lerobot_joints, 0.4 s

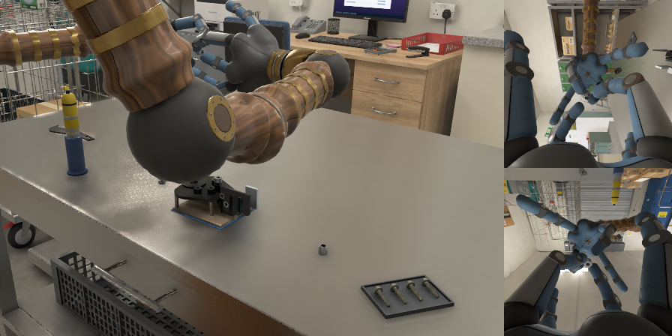R joints 61 22 -76 87 112 -76 -133, 609 -11 301, 0 100 1, -71 -1 71, 11, tips 0 -15 179, 116 0 177, 0 16 179, -116 0 177. L joints 62 24 -80 87 113 -73 -43, 611 5 299, 0 -100 0, -71 0 -71, 29, tips 0 25 163, 137 0 165, 0 -25 163, -145 0 158. Torso joints 513. Base. Camera -151 -767 488, 71 59 -37, 64 -77 1
{"right_j1.pos": 61.4, "right_j2.pos": 22.4, "right_j3.pos": -75.7, "right_j4.pos": 86.9, "right_j5.pos": 112.0, "right_j6.pos": -75.8, "right_j7.pos": -132.7, "right_grip.pos": 6, "right_thumb_x.pos": 0.0, "right_thumb_y.pos": -15.4, "right_thumb_z.pos": 178.9, "right_index_x.pos": 116.2, "right_index_y.pos": -0.1, "right_index_z.pos": 176.7, "right_middle_x.pos": 0.0, "right_middle_y.pos": 15.7, "right_middle_z.pos": 179.1, "right_ring_x.pos": -115.7, "right_ring_y.pos": -0.1, "right_ring_z.pos": 176.7, "left_j1.pos": 62.3, "left_j2.pos": 24.4, "left_j3.pos": -79.6, "left_j4.pos": 87.3, "left_j5.pos": 113.4, "left_j6.pos": -72.8, "left_j7.pos": -43.2, "left_grip.pos": 15, "left_thumb_x.pos": 0.0, "left_thumb_y.pos": 24.5, "left_thumb_z.pos": 162.8, "left_index_x.pos": 137.1, "left_index_y.pos": 0.3, "left_index_z.pos": 165.1, "left_middle_x.pos": -0.2, "left_middle_y.pos": -24.5, "left_middle_z.pos": 162.9, "left_ring_x.pos": -145.1, "left_ring_y.pos": 0.0, "left_ring_z.pos": 158.4, "t1.pos": 512.6, "forward.pos": 0.0, "left.pos": 0.0, "turn_left.pos": 0.0}

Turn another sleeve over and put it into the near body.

{"right_j1.pos": 61.4, "right_j2.pos": 22.4, "right_j3.pos": -75.6, "right_j4.pos": 86.8, "right_j5.pos": 112.0, "right_j6.pos": -75.8, "right_j7.pos": -132.8, "right_grip.pos": 0, "right_thumb_x.pos": 0.0, "right_thumb_y.pos": -8.7, "right_thumb_z.pos": 175.3, "right_index_x.pos": 116.0, "right_index_y.pos": -0.1, "right_index_z.pos": 176.8, "right_middle_x.pos": 0.0, "right_middle_y.pos": 5.7, "right_middle_z.pos": 173.3, "right_ring_x.pos": -116.3, "right_ring_y.pos": -0.1, "right_ring_z.pos": 177.3, "left_j1.pos": 66.7, "left_j2.pos": 25.7, "left_j3.pos": -78.9, "left_j4.pos": 86.1, "left_j5.pos": 114.9, "left_j6.pos": -78.4, "left_j7.pos": -43.8, "left_grip.pos": 15, "left_thumb_x.pos": 0.0, "left_thumb_y.pos": 24.7, "left_thumb_z.pos": 162.9, "left_index_x.pos": 142.5, "left_index_y.pos": 0.3, "left_index_z.pos": 160.2, "left_middle_x.pos": -0.2, "left_middle_y.pos": -24.0, "left_middle_z.pos": 162.8, "left_ring_x.pos": -146.1, "left_ring_y.pos": 0.0, "left_ring_z.pos": 157.2, "t1.pos": 513.3, "forward.pos": 0.1, "left.pos": 0.1, "turn_left.pos": 0.0}
